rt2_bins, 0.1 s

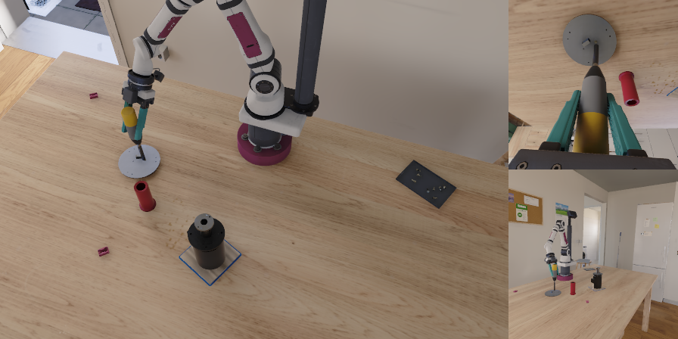R 203 -321 160, 49 -12 -86, 24 97 0, 37. Camera 844 283 1118, -54 -20 -82, -34 94 -1

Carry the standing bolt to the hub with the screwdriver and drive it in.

0 126 128 126 128 128 128 255
